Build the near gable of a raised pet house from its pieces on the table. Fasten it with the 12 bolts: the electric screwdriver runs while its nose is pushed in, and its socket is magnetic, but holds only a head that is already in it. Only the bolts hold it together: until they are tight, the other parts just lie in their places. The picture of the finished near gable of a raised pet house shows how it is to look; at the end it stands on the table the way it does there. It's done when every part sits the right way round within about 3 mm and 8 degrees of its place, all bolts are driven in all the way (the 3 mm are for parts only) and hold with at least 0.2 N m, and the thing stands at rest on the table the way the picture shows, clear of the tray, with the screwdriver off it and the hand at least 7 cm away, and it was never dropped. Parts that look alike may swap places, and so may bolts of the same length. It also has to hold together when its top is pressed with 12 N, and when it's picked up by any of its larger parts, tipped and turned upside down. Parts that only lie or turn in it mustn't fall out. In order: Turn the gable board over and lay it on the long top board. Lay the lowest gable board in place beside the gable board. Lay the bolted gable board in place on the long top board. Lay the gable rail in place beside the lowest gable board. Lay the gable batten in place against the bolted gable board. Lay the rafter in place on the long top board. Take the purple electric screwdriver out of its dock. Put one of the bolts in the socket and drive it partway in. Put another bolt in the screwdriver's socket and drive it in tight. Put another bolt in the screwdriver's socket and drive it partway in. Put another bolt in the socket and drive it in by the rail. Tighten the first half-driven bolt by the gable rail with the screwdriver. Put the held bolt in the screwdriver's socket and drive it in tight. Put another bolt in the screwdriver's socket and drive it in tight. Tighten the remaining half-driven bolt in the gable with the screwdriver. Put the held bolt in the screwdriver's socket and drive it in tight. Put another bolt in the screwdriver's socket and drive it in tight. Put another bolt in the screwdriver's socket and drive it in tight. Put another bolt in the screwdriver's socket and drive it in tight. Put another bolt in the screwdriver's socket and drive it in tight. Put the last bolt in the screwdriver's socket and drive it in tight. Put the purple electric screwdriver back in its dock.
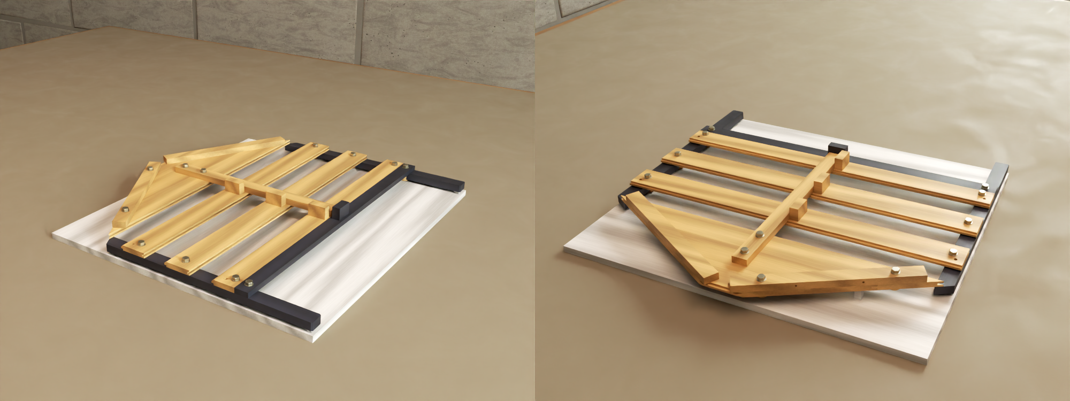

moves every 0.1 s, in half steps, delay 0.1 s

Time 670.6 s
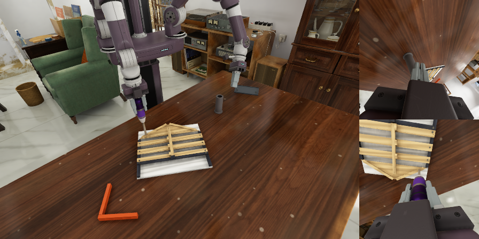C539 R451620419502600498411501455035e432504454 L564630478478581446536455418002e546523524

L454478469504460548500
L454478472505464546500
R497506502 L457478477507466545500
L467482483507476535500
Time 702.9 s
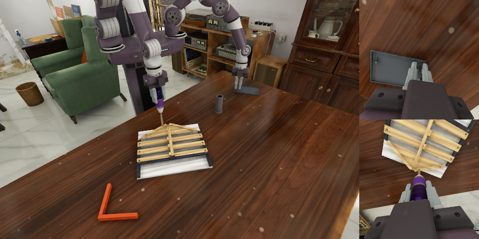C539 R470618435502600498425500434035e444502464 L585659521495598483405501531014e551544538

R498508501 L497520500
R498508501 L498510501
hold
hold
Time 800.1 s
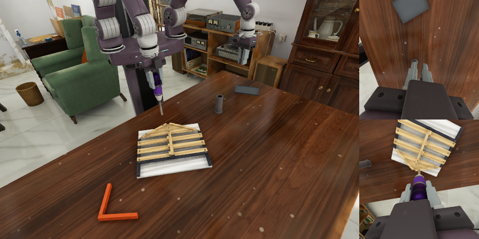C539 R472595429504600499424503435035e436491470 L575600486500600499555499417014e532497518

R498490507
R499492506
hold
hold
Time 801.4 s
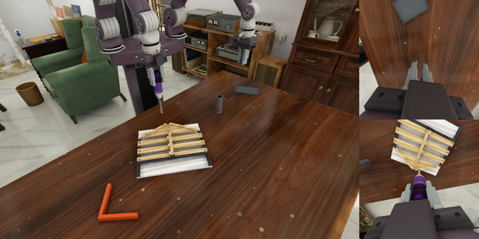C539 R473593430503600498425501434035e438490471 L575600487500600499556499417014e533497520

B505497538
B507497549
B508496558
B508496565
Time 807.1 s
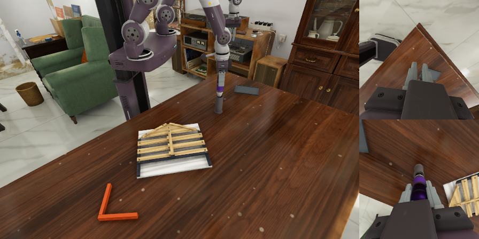C539 R547621470504600500492500400035e507505473 L581600583501600499598499481014e528497575

R497510500
R497506500
hold
hold
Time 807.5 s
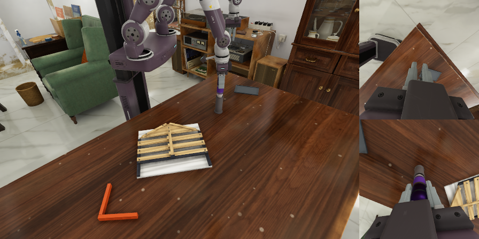C539 R547623470505600500492500400035e508506473 L581600583501600499598499481014e528497575

hold
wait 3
R494496499498500501517
R496498498
R496500498
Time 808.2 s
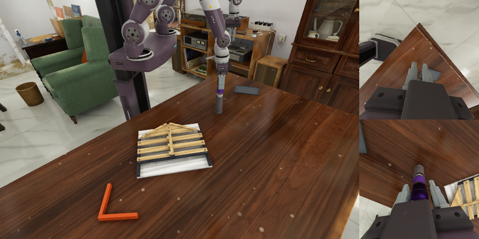C539 R547623470504600500492500400052e507506473 L581600583501600499598499481014e528497575

R499484498
R499460498
R499434498
R497416500
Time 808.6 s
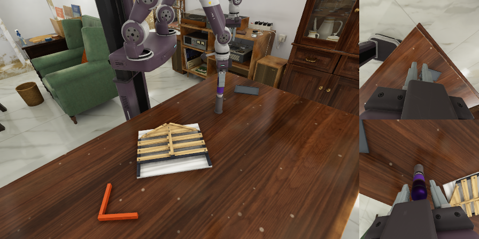C539 R547615470504600499492500400052e504501473 L581600583501600499598499481014e528497575

R497408500
R499406498
R499418498
R497438500
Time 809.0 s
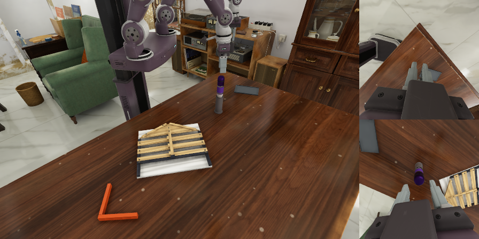C539 R547596470505600499492500400052e494491474 L580600583501600499598499481014e528497575

R498462501
hold
hold
hold
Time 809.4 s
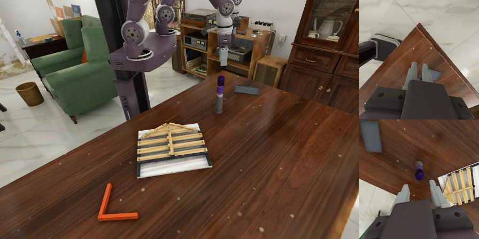C539 R547592470504600499492500400052e492489474 L581600583501600499598499481014e528497575

hold
hold
hold
hold
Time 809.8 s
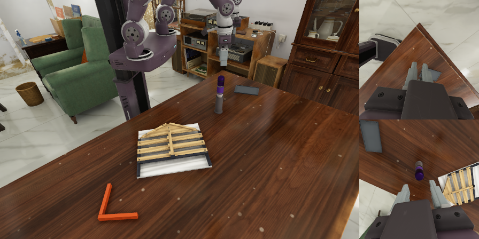C539 R547592470504600499492500400052e492489474 L581600583501600499598499481014e528497575

hold
hold
hold
hold
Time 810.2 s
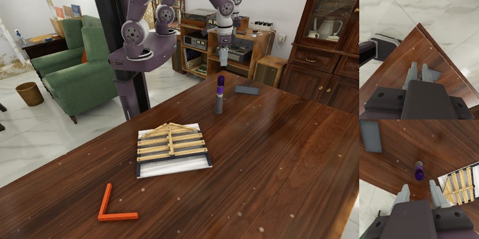C539 R547592470504600499492500400052e492489474 L581600583501600499598499481014e528497575

done
